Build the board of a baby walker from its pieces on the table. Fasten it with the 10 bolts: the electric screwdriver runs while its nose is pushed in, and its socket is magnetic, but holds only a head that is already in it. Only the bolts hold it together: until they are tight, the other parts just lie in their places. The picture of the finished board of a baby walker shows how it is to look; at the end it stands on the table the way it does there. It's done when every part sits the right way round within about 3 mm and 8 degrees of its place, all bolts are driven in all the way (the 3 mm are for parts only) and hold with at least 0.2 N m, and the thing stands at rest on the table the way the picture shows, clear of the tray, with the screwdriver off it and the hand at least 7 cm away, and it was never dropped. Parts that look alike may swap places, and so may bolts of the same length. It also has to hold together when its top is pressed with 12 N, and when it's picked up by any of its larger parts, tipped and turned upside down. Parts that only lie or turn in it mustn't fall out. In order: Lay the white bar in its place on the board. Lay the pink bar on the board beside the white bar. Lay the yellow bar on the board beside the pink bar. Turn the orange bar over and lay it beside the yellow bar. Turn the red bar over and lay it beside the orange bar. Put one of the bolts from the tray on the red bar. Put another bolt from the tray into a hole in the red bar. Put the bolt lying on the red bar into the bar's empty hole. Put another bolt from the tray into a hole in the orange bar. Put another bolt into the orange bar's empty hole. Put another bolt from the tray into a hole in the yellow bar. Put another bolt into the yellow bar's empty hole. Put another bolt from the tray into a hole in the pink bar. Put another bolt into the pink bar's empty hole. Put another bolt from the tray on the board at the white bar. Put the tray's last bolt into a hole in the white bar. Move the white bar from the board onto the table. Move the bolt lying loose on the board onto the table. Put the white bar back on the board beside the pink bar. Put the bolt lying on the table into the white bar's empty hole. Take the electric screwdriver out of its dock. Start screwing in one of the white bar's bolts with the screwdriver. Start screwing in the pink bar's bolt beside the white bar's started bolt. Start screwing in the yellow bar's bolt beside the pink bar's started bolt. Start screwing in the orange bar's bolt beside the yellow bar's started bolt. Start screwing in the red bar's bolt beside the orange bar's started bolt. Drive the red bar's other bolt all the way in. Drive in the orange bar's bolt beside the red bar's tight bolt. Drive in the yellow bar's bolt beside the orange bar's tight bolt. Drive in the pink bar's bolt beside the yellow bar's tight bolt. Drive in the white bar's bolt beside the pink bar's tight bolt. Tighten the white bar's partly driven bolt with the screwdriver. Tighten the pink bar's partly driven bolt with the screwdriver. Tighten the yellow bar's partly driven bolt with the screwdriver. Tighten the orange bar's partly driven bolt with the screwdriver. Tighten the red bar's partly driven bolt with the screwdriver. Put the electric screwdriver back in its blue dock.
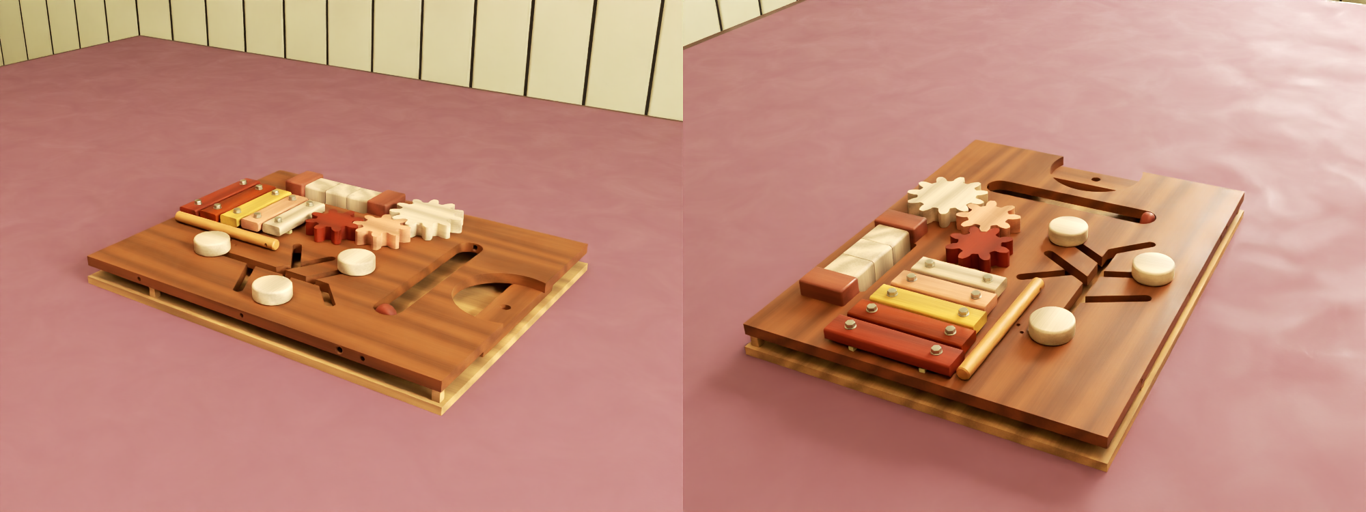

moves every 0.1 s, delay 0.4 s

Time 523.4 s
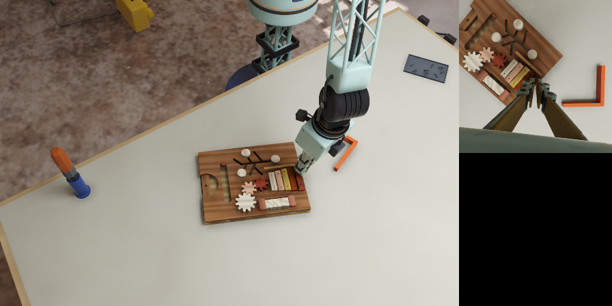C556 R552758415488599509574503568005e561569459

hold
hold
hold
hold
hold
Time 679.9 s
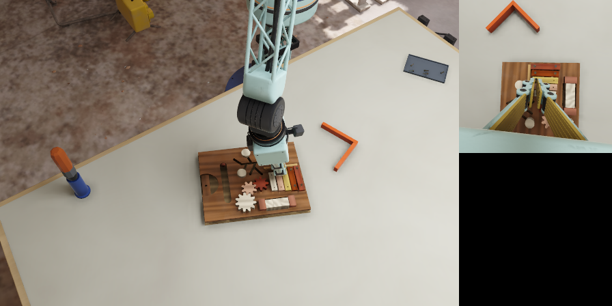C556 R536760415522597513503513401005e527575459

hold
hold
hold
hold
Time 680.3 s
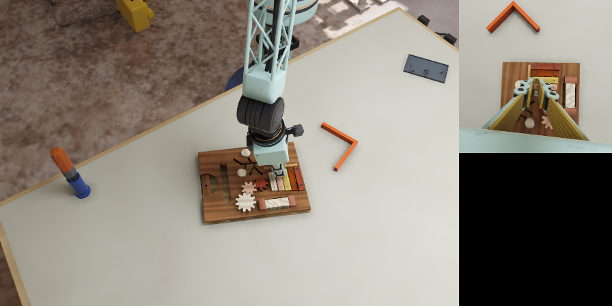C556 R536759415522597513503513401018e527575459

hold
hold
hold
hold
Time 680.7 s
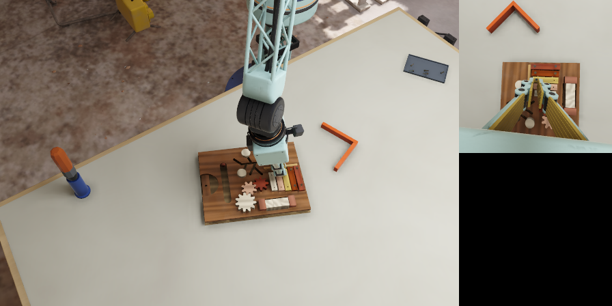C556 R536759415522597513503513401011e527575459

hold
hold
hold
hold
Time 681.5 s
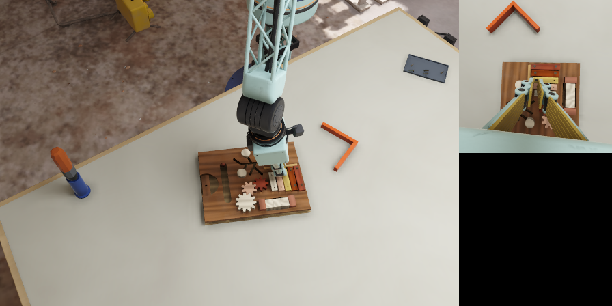C556 R536759415522597513503513401011e527575459

hold
hold
hold
hold
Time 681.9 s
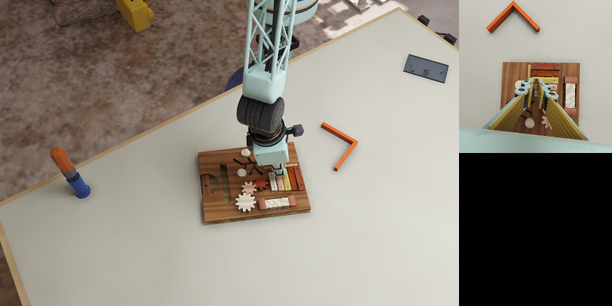C556 R536759415522597513503513401011e527575459

hold
hold
hold
hold
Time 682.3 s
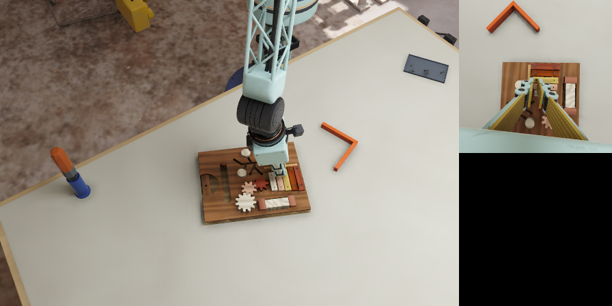C556 R536759415522597513503513401011e527575459

hold
hold
hold
hold
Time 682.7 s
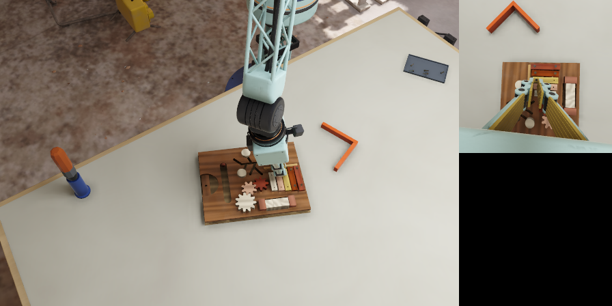C556 R536759415522597513503513401011e527575459

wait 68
R500495500
R500486500
R506476504500500501539
R516470514500500502500
R527472523500500505500
R534478531501500507500
R540486534503500510500
R542492536503500513500
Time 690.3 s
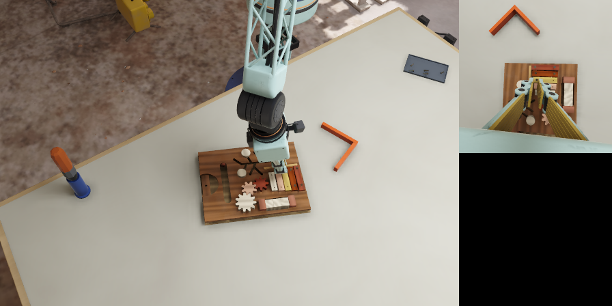C556 R536754415522597513503513401011e528570460

R542495535503500514500
R541498534503501514500
R540499532503501514500
R540500532503500514500
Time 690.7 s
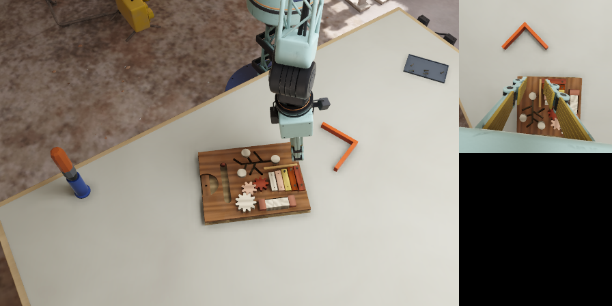C556 R547745425515598512502512401050e542556466

R541501532502500514500
R541502533502500514500
R542501534502500515500
R543501535502501515500
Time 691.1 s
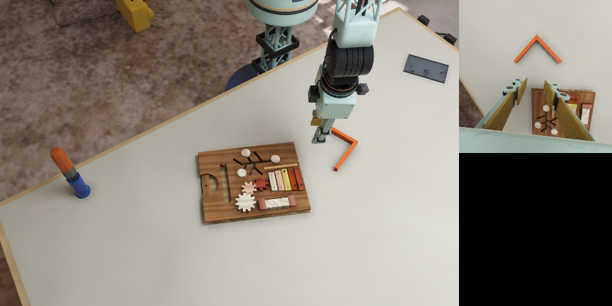C556 R566743440496599515497514401050e566550469

R544501535501501515500
R544502535501500515500
R544502535501500515500
R543503535501500514500
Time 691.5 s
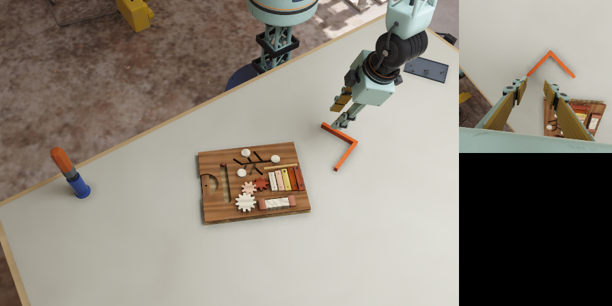C556 R583744454477596516494515401050e593550474

R542502536501501514500
R542502536501501514500
R542502537501500515500
R542503538500500515500
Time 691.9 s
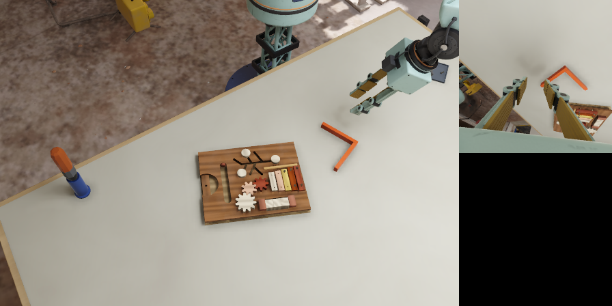C556 R599744467460590517490514401050e621556482

R542503538500500514500
R541504536500501514500
R541504534500501514500
R542504534500500515500
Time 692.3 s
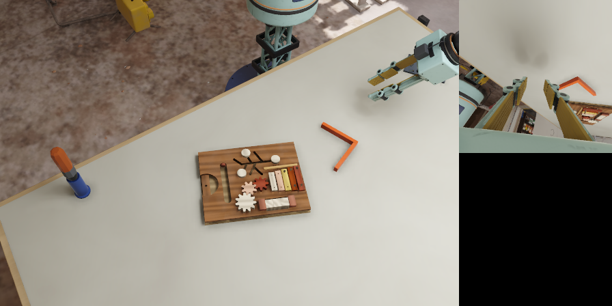C556 R617745482443580517487512402050e648566494

R542504534500500515500
R541506534500500515500
R540509534500500514500
R540512536500500513500
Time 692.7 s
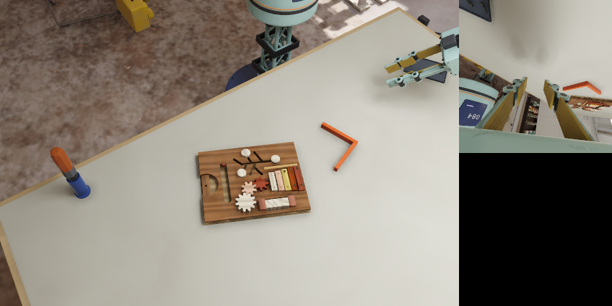C556 R636747499426565516485507401050e670579508

R538517534500500511500
R533522531500501508500
R525527524501501505500
R516529515501501502500
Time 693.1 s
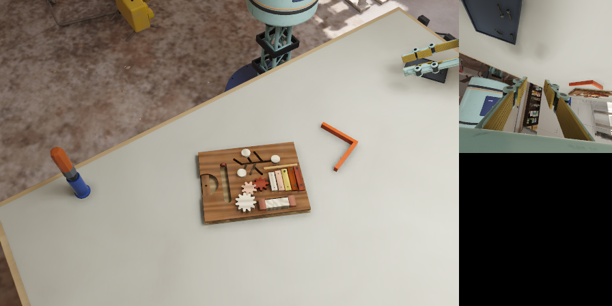C556 R653748513414548514485502401050e688598523

R508528507
R502522501
R500514499
R499506498500501499500
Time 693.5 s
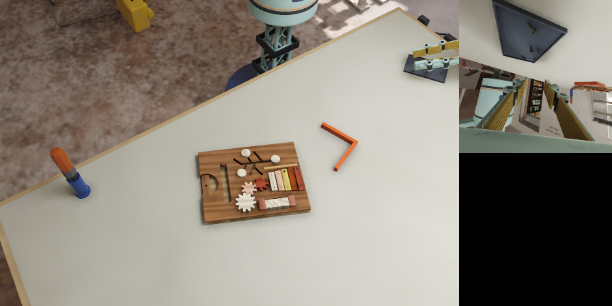C556 R668756526408537513486500401050e699618536

hold
hold
R500500500
hold
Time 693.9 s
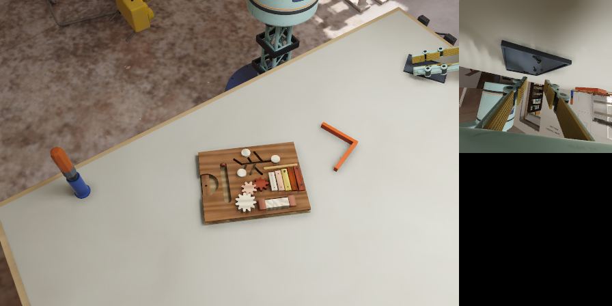C556 R670765527408536514485500401050e700628537

hold
hold
hold
hold
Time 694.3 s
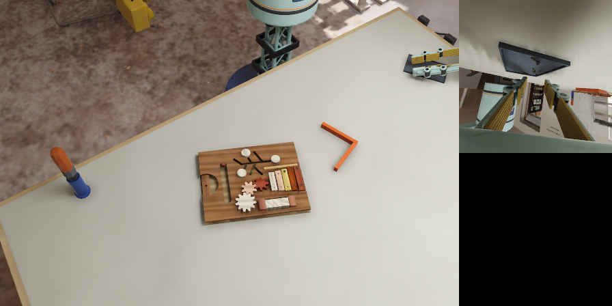C556 R670766527408537514485500401050e700628537

hold
hold
hold
R500500500500500500461
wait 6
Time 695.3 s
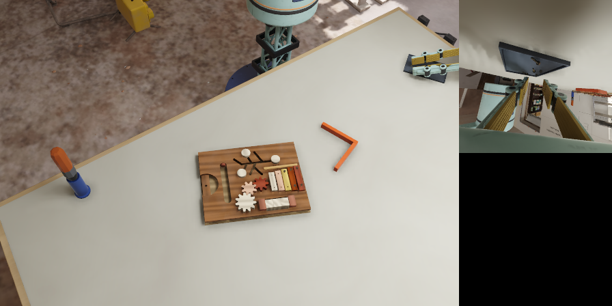C556 R670766527408537514485500401035e700628537

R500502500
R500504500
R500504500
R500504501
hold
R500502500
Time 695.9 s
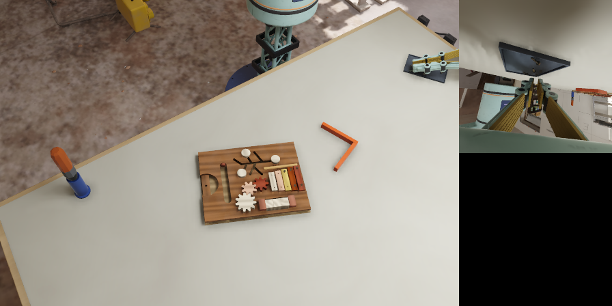C556 R670766527408537514485500401011e700628537

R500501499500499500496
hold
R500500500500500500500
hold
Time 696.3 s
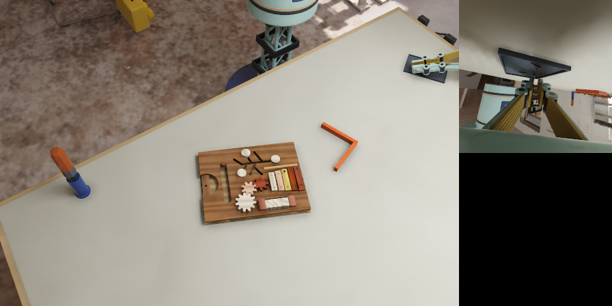C556 R669767527408537514485500401011e700630537

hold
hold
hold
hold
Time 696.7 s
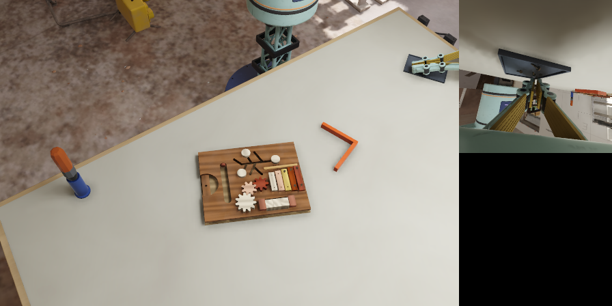C556 R669767527408536513486500401003e700630537

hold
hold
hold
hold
